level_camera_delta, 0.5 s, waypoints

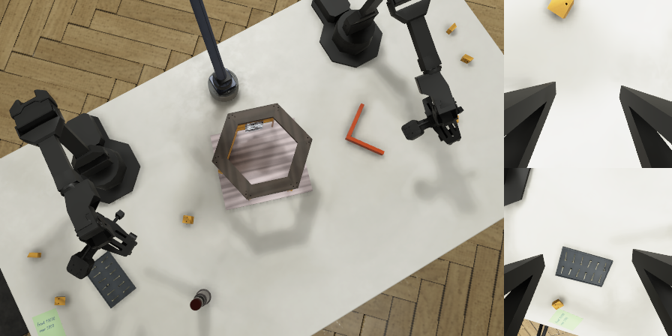R -342 1146 39, -1 100 -3, 87 -1 -50, 66. L 579 1289 367, 34 94 -2, 35 -15 -92, 48. Camera 1414, 0 98 19, 100 0 0

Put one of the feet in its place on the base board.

R500500500500500500500 L570553568523550492500
